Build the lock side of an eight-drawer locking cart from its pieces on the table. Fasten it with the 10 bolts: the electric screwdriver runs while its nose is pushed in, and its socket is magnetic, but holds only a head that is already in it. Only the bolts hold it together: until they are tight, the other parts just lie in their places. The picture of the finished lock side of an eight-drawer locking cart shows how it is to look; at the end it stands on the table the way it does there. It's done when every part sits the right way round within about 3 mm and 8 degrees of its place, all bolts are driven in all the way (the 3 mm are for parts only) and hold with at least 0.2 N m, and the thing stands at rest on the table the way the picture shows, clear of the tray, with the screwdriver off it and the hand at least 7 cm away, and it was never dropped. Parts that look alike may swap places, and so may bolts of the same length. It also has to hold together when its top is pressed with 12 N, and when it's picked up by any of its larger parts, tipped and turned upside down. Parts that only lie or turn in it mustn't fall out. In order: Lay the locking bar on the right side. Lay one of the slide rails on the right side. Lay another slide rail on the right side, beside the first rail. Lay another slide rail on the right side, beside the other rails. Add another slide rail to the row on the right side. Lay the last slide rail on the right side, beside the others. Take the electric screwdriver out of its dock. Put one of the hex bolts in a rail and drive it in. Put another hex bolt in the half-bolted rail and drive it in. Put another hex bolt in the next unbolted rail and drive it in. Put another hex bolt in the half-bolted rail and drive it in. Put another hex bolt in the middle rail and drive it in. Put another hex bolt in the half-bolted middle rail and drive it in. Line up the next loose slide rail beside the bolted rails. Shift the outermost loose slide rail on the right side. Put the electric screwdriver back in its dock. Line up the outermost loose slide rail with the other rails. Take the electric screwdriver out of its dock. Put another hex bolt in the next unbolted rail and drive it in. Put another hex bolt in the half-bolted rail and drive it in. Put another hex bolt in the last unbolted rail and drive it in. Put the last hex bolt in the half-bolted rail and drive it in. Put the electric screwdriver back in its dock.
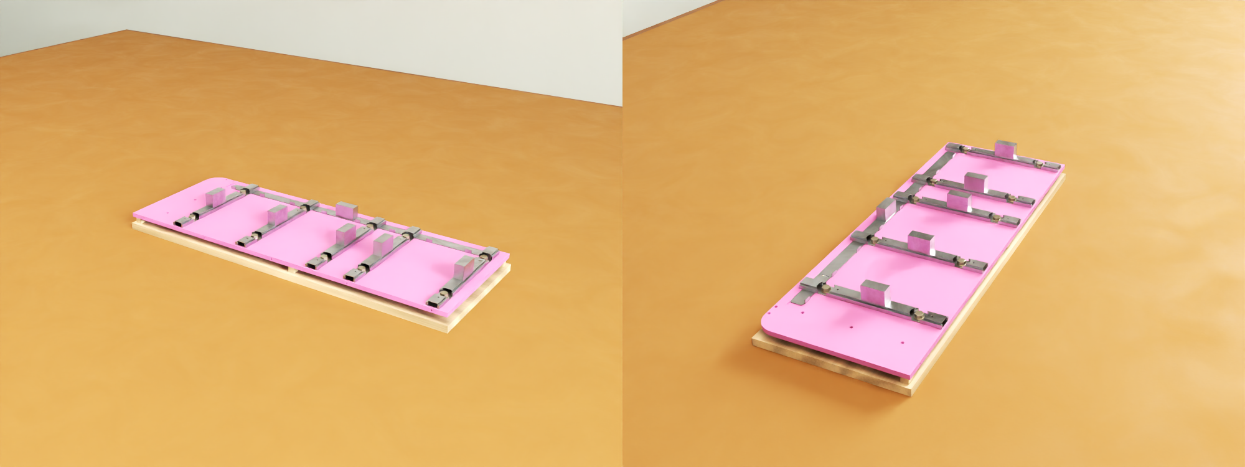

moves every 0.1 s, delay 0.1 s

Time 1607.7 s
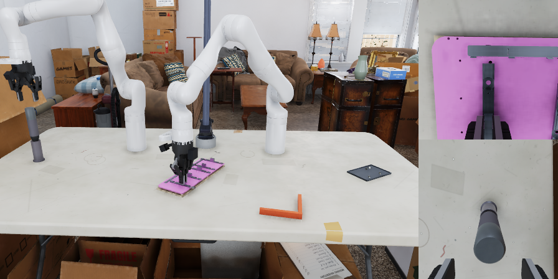C519 R315578598501600500401501515061e392482594 L480637532499600500549500587007e527507571

hold
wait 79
L500498500
L499496500
L497493501500501500500
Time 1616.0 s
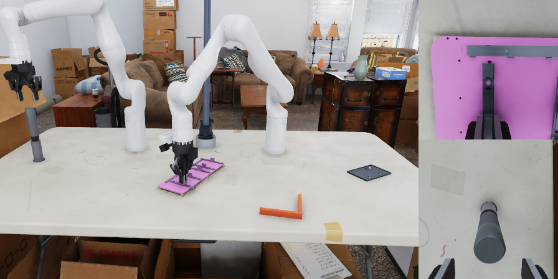C519 R315578598501600500401501515061e392482594 L480637532499600500549500587007e527507571

L495492503
L492493506500501500500
L490497507500501500500
L492499506
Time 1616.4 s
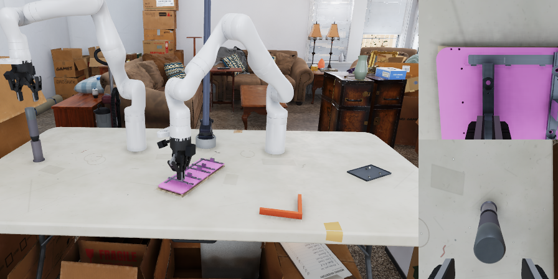C519 R315578598501600500401501515061e392482594 L477634534499600500551500586007e527506572

hold
L499500500
hold
hold
hold
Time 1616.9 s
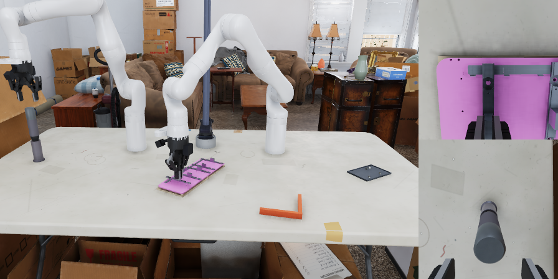C519 R315578598501600500401501515061e392482594 L476634535499600501551500586007e525506573

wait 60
L500501500
L500504500
L501507500
L501508500
L500506500
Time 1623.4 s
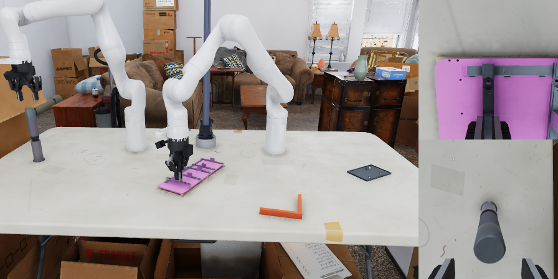C519 R315578598501600500401501515061e392482594 L476636535500600501551500586007e525507573

L500504500500499500500
hold
L500501500
hold
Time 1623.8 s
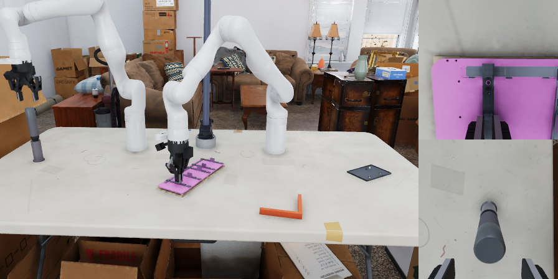C519 R315578598501600500401501515061e392482594 L476637535499600500550500587007e525508572

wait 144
L500501500500500500515
L500501500500500500512
hold
hold
hold
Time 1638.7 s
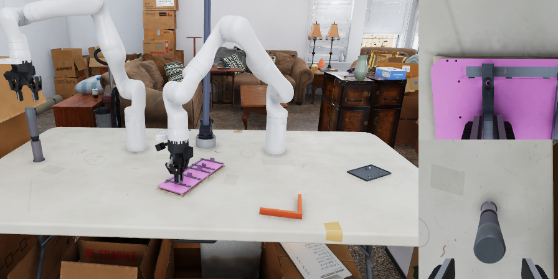C519 R315578598501600500401501515061e392482594 L476638535500600501550500587019e524508572

L500499500
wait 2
L500498500
L501489500
L503478500500499500491
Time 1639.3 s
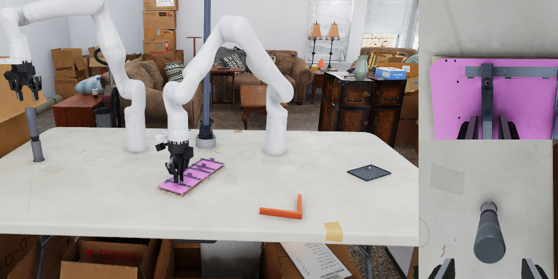C519 R315578598501600500401501515061e392482594 L476638535499600500550500587019e525508572

L510476501500493500500
L517481504500486500500
L524488505500482499500
L525490505500481500500e510484514
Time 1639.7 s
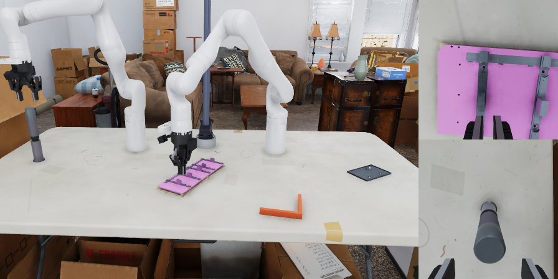C519 R315578598501600500401501515061e392482594 L481629536499600500538500592010e530500577

L528494506501481500500
L527496506500481500500
L527498506500481500500
L528499505500481500500
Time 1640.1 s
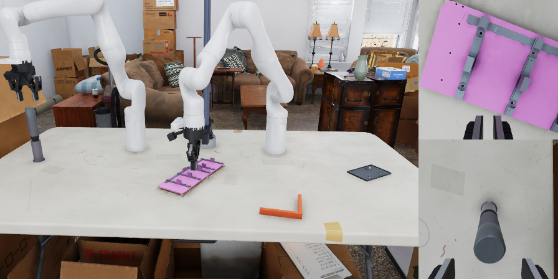C519 R315578598501600500401501515061e392482594 L492626538499600500511500599010e535494582

L529498505500481500500
L529498505500482499500
L529499505500482499500
L528499506500481500500
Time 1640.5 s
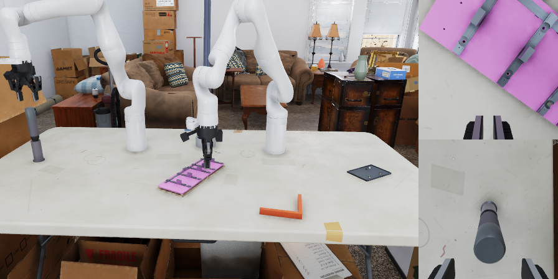C519 R315578598501600500401501515061e392482594 L503626540500600500487500599010e538490585

L528498506500481500500
L527498507501481500500
L528498506500481500500
L528499506500482500500
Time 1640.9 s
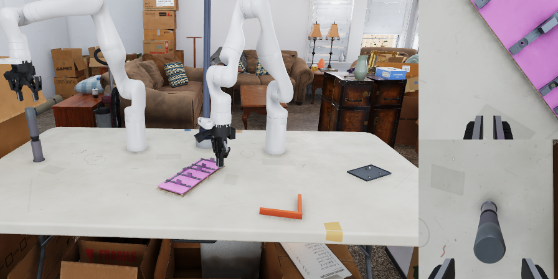C519 R315578598501600500401501515061e392482594 L516625543499600501456499590010e544486589

L528499506500482499500
L528500505500481499500
L528499505500481500500
L528499505500481500500
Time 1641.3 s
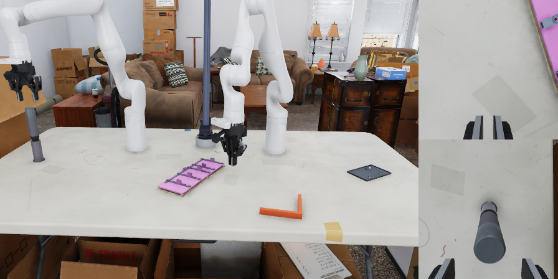C519 R315578598501600500401501515061e392482594 L528625546500600500434500575010e548483591

L527498505500482500500e507495508
L528499507500482499500
L528499506500481500500
L529500506500481500500
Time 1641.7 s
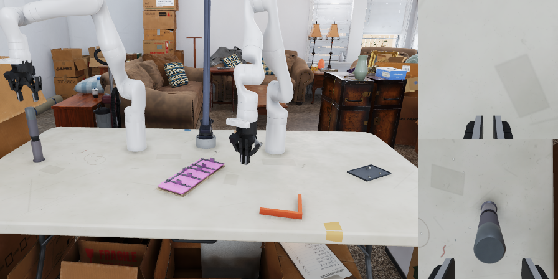C519 R315578598501600500401501515061e392482594 L540624548500600500416500554010e552481594

L529500506500481500500
L528499506500481499500
L528500505500481499500
L528500505500482500500
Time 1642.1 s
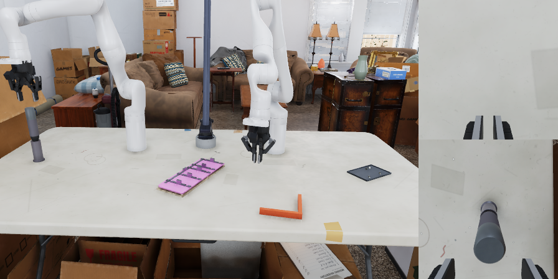C519 R315578598501600500401501515061e392482594 L551624551500600500405500532010e555479596

L528499505500482500500
L528498505500481500500
L528498506500481500500
L528499506500481499500
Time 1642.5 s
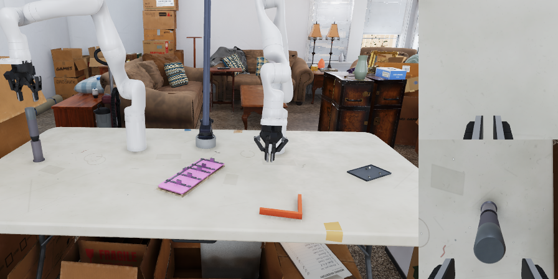C519 R315578598501600500401501515061e392482594 L564624553499600500400499501010e560478597

L527499505500482499500
L528499504501481500500
L528499505501481500500
L528499506500481500500
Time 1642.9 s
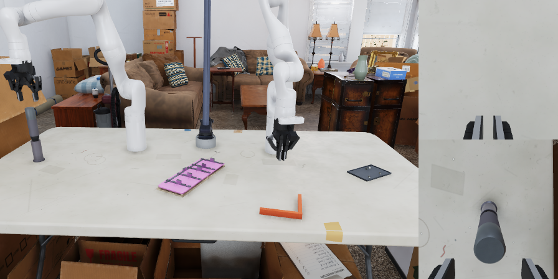C519 R315578598501600500401501515061e392482594 L576623555499600500404499473010e563477596

L528499507500482499500
L529499507500482499500
L529499507500481500500e504501496
L528499506500481500500
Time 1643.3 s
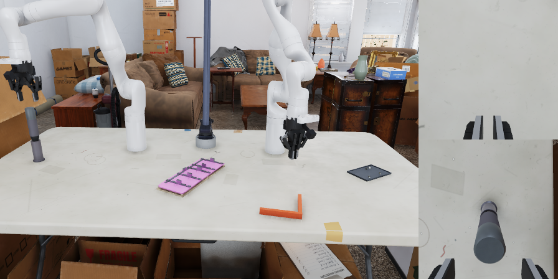C519 R315578598501600500401501515061e392482594 L586623558500600500412500452010e566477596

L528500505500481500500
L529500505500481499500
L528500505500481499500
L527499504500482500500
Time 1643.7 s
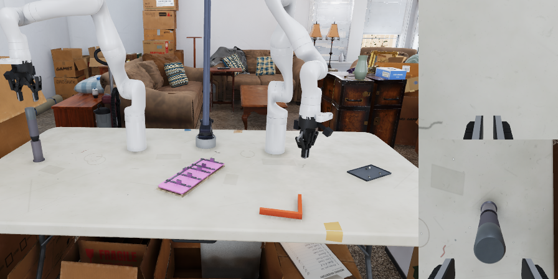C519 R315578598501600500401501515061e392482594 L600622561500600500432500427010e569478593

L528499505500482500500
L529499505500481500500
L528500506501481500500
L528500507501481500500
